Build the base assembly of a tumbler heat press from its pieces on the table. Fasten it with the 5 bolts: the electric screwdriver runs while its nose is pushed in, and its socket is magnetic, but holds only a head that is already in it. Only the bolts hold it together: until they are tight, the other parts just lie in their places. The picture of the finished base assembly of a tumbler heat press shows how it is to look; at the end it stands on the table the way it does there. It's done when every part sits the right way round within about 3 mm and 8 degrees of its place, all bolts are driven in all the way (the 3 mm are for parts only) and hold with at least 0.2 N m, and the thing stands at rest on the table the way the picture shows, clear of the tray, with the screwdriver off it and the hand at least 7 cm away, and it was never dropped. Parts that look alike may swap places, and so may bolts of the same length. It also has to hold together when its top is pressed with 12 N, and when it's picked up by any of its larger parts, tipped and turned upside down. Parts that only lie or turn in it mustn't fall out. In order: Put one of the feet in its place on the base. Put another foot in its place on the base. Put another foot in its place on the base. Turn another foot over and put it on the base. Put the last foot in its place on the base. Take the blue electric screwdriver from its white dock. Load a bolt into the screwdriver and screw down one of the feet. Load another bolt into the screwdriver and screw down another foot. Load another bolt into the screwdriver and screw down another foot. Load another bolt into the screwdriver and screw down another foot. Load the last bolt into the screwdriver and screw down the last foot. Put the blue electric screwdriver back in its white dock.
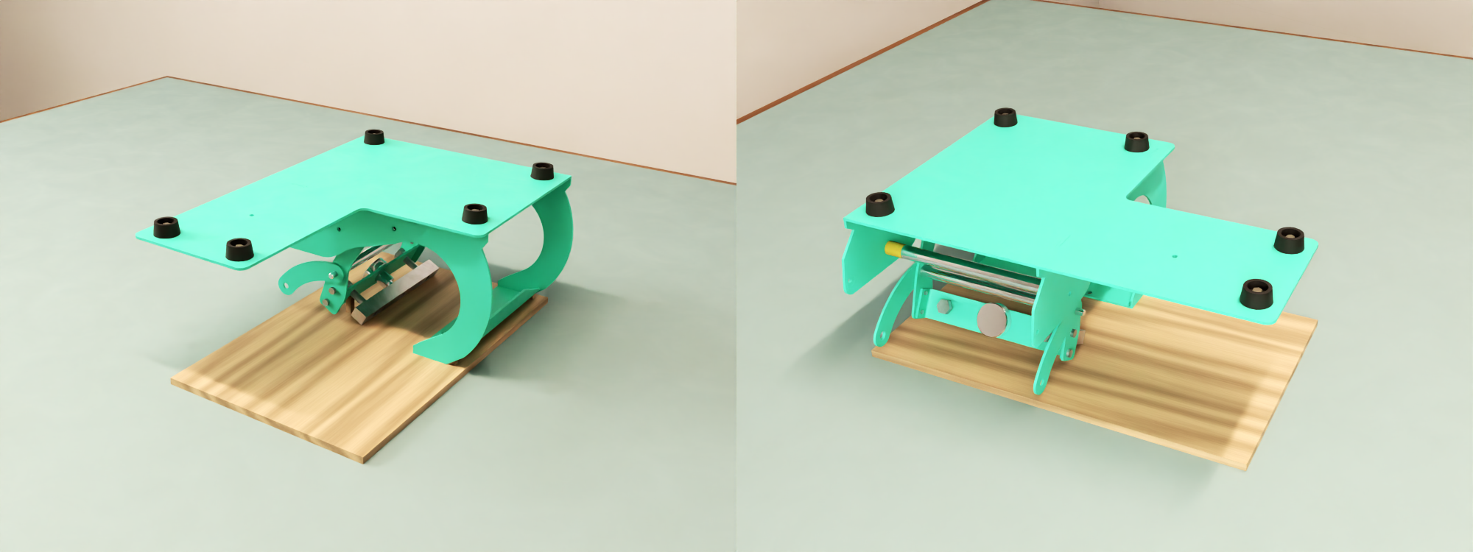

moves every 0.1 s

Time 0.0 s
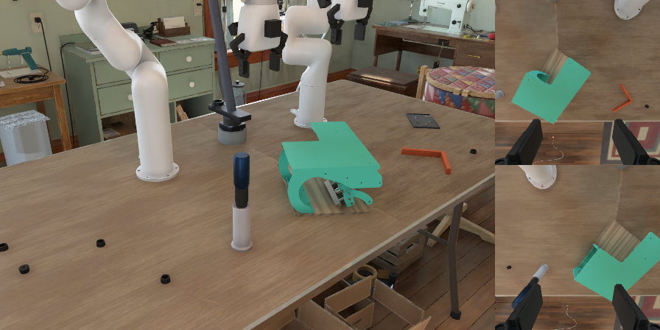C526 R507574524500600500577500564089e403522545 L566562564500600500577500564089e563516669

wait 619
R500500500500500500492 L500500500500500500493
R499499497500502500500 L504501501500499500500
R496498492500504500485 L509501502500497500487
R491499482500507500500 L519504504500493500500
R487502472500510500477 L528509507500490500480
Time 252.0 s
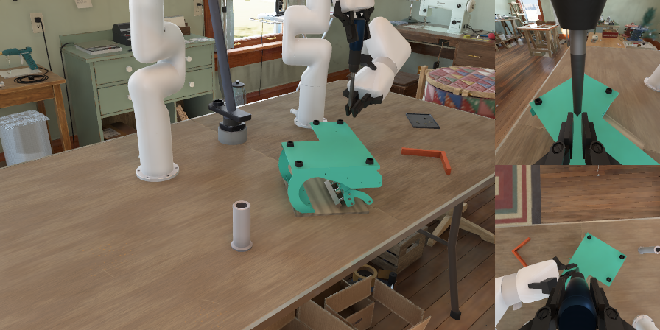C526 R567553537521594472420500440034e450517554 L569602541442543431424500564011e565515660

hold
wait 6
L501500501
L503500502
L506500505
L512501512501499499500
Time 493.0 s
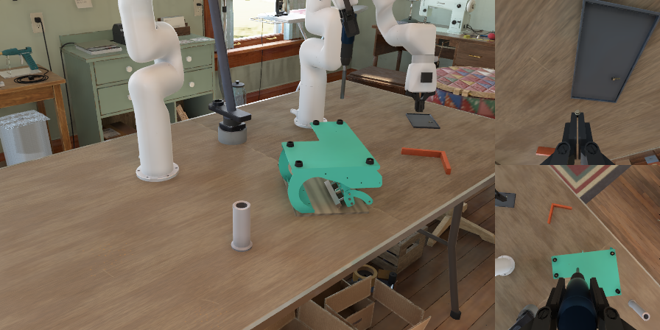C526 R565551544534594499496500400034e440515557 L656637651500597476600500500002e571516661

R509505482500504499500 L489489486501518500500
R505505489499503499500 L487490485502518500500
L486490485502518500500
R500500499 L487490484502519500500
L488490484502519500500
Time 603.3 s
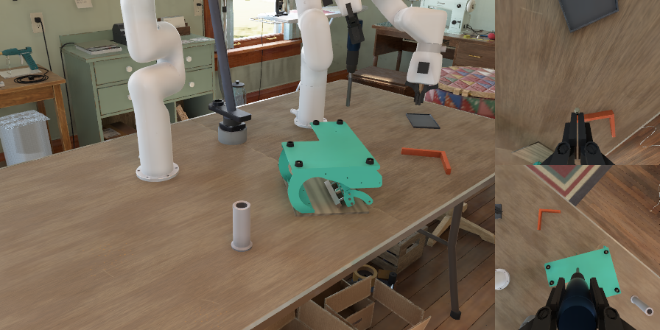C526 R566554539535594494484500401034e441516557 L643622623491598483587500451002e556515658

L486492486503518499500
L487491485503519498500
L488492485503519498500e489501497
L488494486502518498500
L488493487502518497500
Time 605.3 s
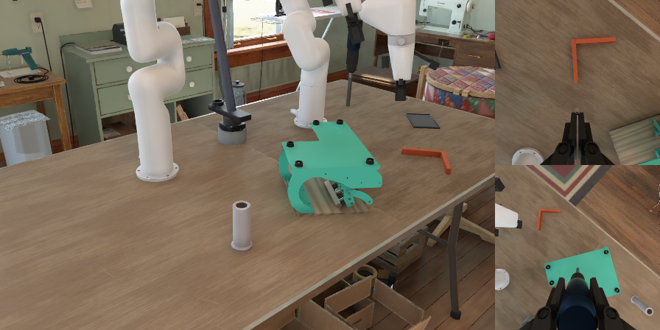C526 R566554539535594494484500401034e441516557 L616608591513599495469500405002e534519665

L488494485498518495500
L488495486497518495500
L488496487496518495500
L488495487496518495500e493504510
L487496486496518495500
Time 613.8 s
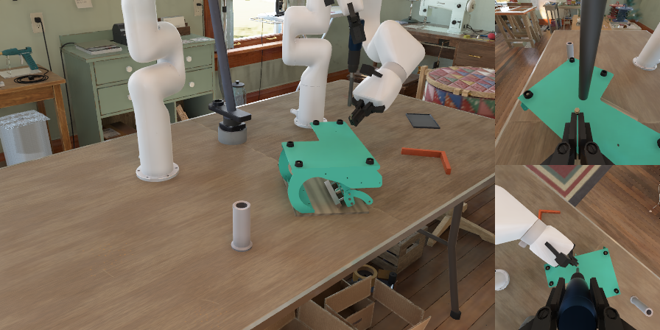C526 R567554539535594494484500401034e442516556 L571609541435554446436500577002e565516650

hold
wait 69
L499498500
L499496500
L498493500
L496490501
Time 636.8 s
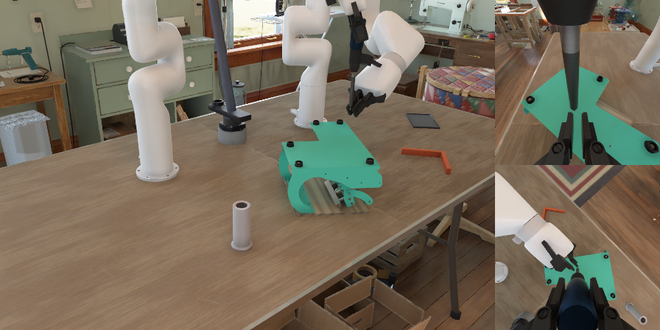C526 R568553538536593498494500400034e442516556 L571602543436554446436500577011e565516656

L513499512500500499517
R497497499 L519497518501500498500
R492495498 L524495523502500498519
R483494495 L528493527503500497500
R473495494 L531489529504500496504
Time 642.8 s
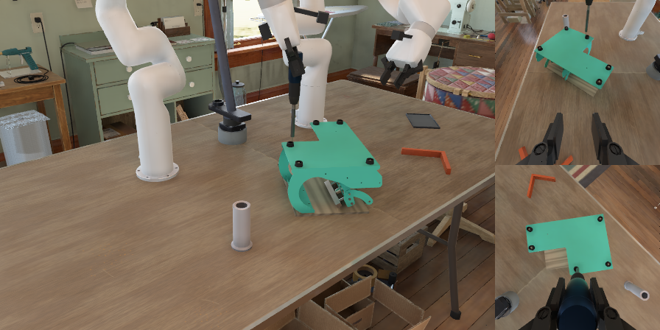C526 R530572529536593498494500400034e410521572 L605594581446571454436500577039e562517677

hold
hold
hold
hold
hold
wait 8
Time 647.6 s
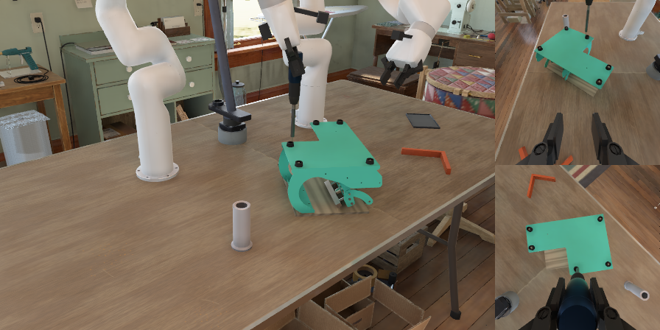C526 R530572529536593498494500400034e410521572 L605594581446571454436500577039e562517677

hold
R499500501
R499501502
R498502503
R498502503
R498503502
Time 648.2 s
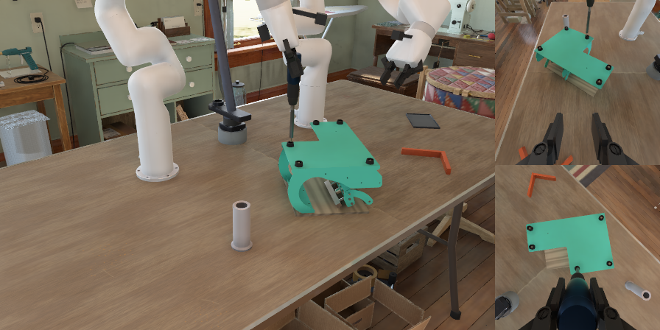C526 R529573530536593498494500400034e409521573 L605594581446571454436500577039e562517677

R499504502
R499503501
R499502501
R499501500
R500502500
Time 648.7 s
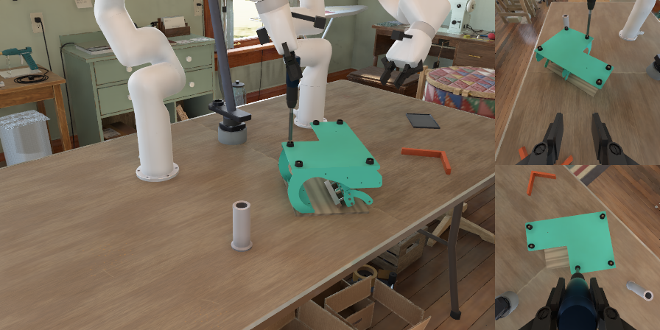C526 R529575531536593498494500400034e408521573 L605594581446571454436500577039e562517677

R500501500
R499503501
R500502501
R500501501
R500501500
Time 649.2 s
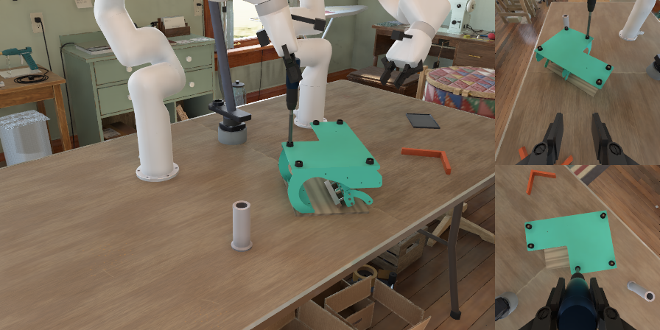C526 R529576531536593498494500400034e408521573 L605594581446571454436500577039e562517677

hold
hold
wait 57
R501500500
R501501499
R501501499
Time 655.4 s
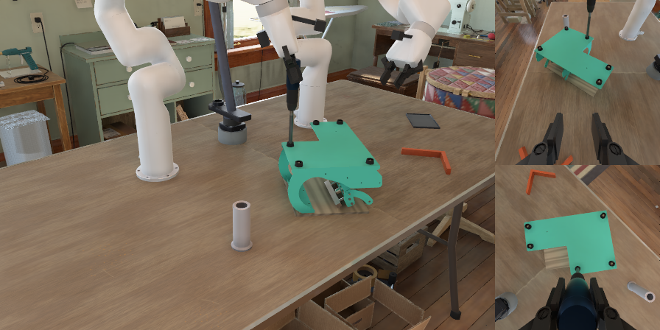C526 R529576531535593498494500400034e408521573 L605594581446571454436500577039e562517677

R501500499
hold
R500501500
hold
R499500501
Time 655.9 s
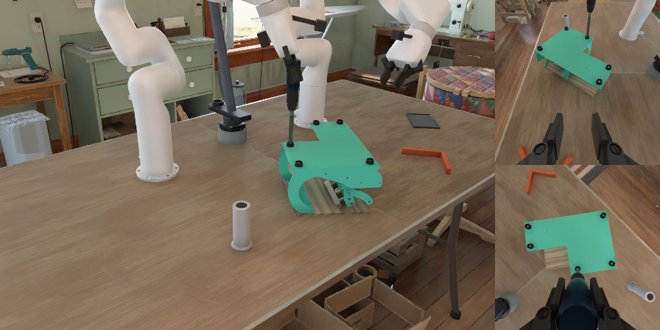C526 R529576531535594498494500400034e409521573 L605594581446571454436500577039e562517677

hold
hold
hold
hold
hold
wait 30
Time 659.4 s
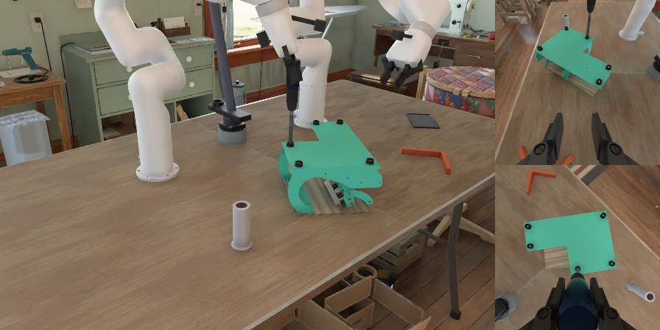C526 R529576531536593498494500400034e408521573 L605594581446571454436500577039e562517677

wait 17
R500501500
R500503500
R500505500
R500507500
R500507500
R500508500
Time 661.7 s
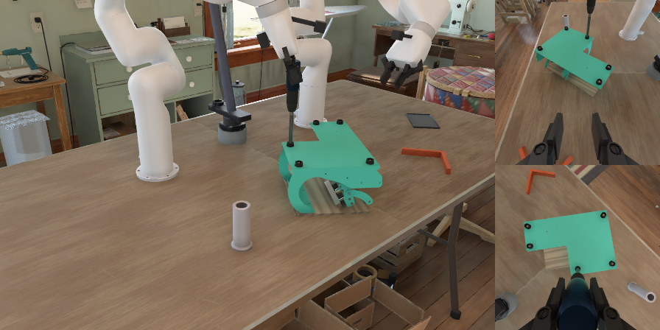C526 R529577531535593498494500400034e409521573 L605594581446571454436500577039e562517677

hold
R500507500
hold
hold
hold
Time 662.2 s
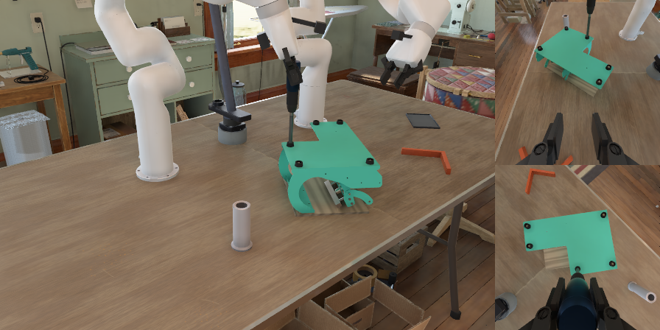C526 R529578531535594498494500400034e409521573 L605594581446571454436500577039e562517677

R500507500
hold
hold
hold
hold
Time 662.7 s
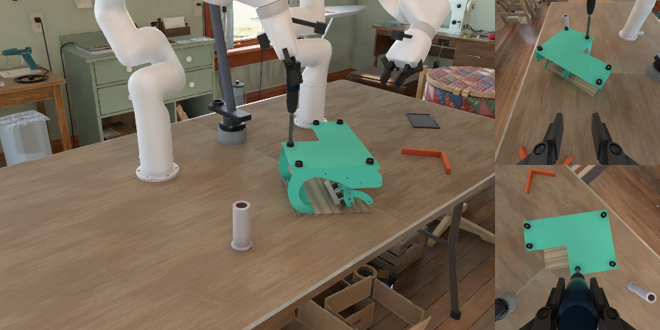C526 R529578531535594498494500400034e409521573 L605594581446571454436500577039e562517677

hold
hold
hold
R500507500
hold
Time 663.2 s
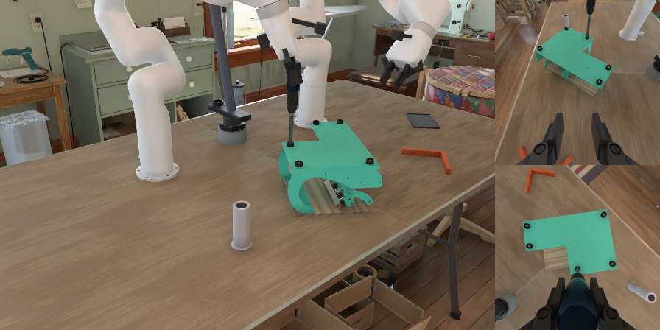C526 R529578531535594498494500400034e409521573 L605594581446571454436500577039e562517677

hold
hold
hold
hold
R499507500
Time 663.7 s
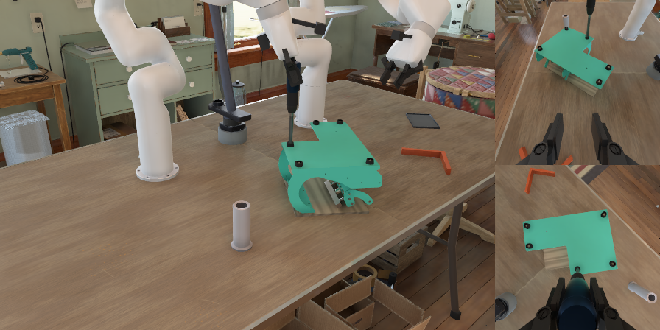C526 R529578531535594498494500400034e409521573 L605594581446571454436500577039e562517677

hold
hold
hold
hold
hold
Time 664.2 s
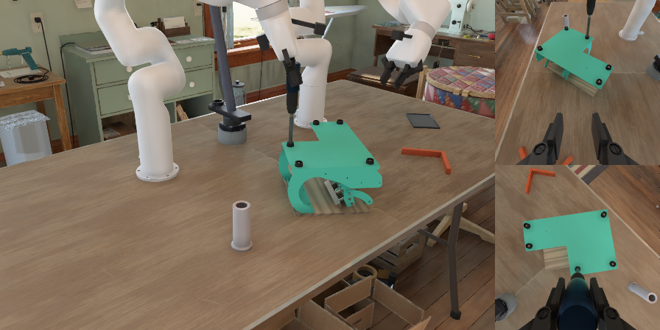C526 R529578531536593498494500400034e408521573 L605594581446571454436500577039e562517677

R500507500
hold
hold
hold
hold
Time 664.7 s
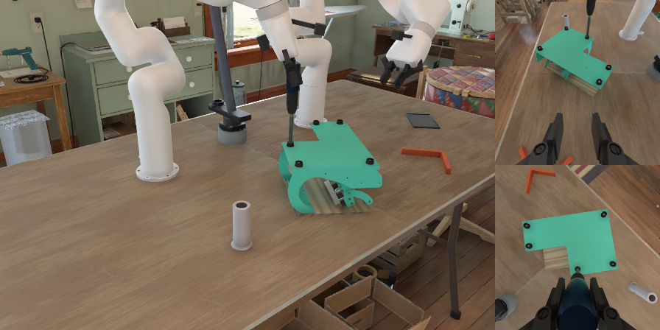C526 R529578531535594498494500400034e409521573 L605594581446571454436500577039e562517677

hold
hold
R500507500
hold
hold
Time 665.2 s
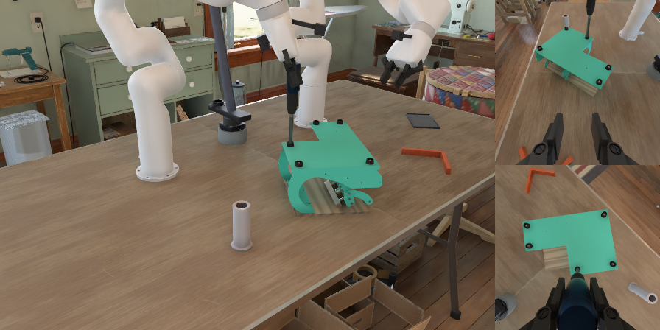C526 R529579531535594498494500400034e409521573 L605594581446571454436500577039e562517677

hold
hold
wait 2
Re495500491
hold
hold
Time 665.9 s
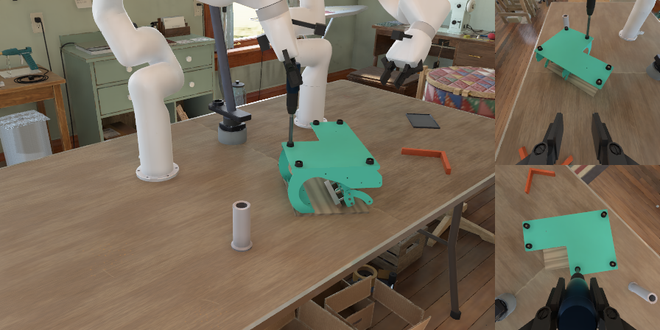C526 R529579531535593498494500400034e408521571 L605594581446571454436500577039e562517677

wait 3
R500505500
R500503501
R499498500
R498493499
R496486494
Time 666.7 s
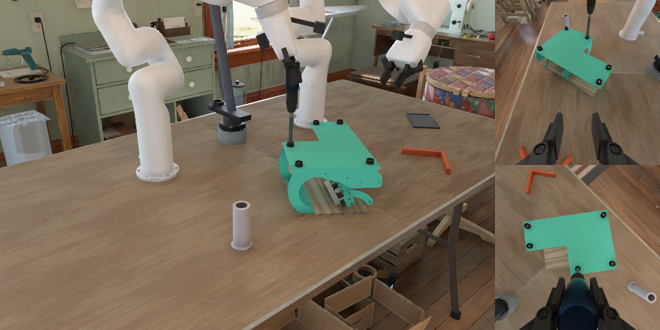C526 R529577531536593498494500400034e407521571 L605594581446571454436500577039e562517677

R493478488
R489477478
R485483470
R482488463
R480492458
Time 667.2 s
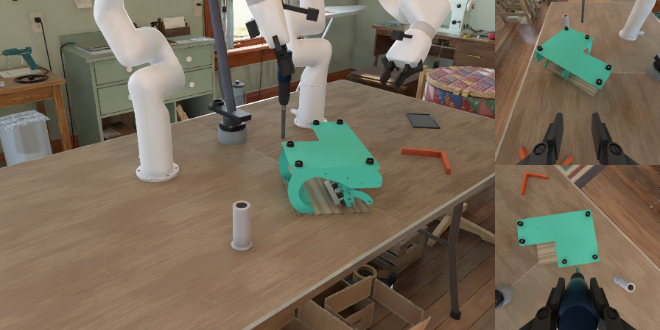C526 R521568516536593498494500400034e407521570 L605594581446571454436500577039e562517677

R479497456
R480500456
R480503457
R480506459
R479506459
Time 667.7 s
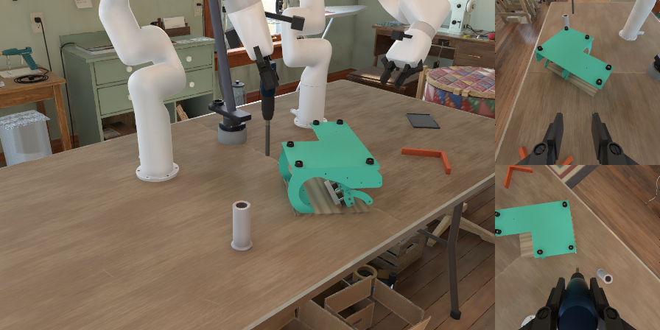C526 R511570493536593498494500400034e410520567 L605594581446571454436500577039e562517677

R477507457
R478509459
R479511458
R480513461
R484513468
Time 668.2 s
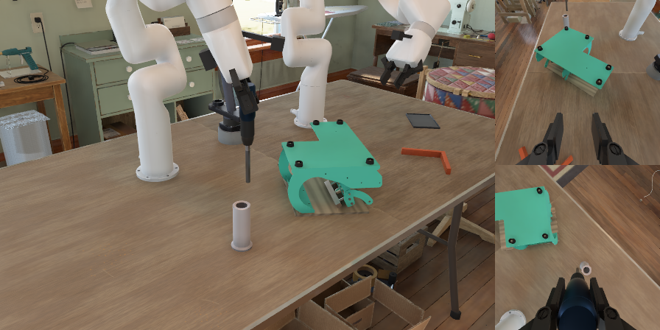C526 R500576471536593498494500400034e417517561 L605594581446571454436500577039e562517677

R489511475
R493510484
R497506493
R499502497
hold
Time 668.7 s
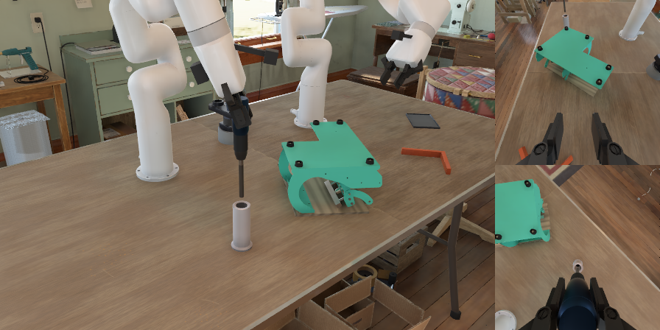C526 R497580464536593498494500400034e420516557 L605594581446571454436500577039e562517677

hold
hold
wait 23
R500500500
R500502500
R500505500
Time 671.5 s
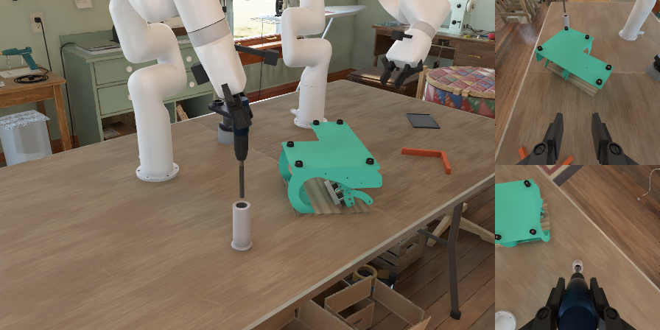C526 R497581464536593498494500400034e420516557 L605594581446571454436500577039e562517677

R500511499
R500517499
R499526500
R499531500
R499537501
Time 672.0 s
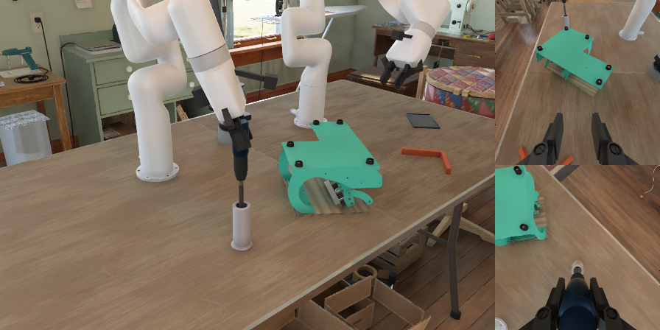C526 R497594464535593498494500400034e422516556 L605594581446571454436500577039e562517677

R501536501
R500533500
R499527500
R499518499
R499512500
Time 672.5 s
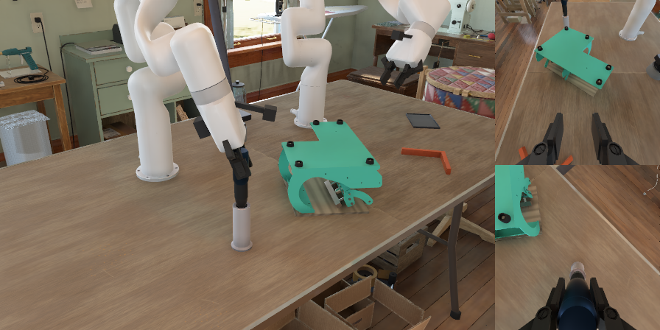C526 R497609464536593498494500400034e426515553 L605594581446571454436500577039e562517677

R499508500
hold
hold
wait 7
R499501500500500501528
hold
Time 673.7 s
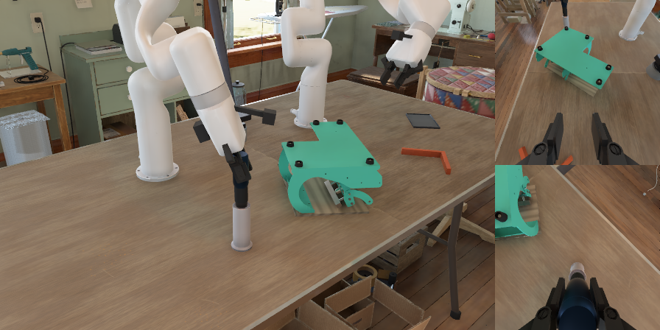C526 R497610464536593497494499400034e427515552 L605594581446571454436500577039e562517677

hold
hold
R501500501500500500500
hold
hold
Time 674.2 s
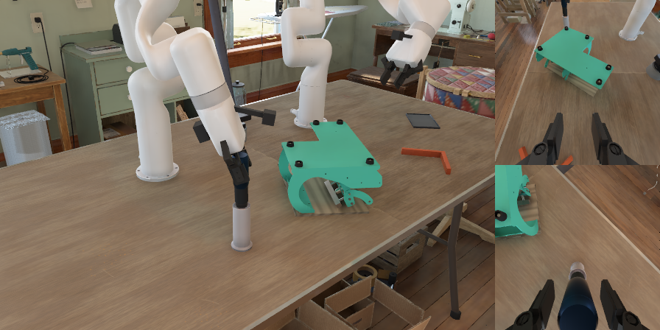C526 R497610464536593497494500400062e427515552 L605594581446571454436500577039e562517677

R500500500
R499498500
R499494500
R499488499
R500481500
R499474500
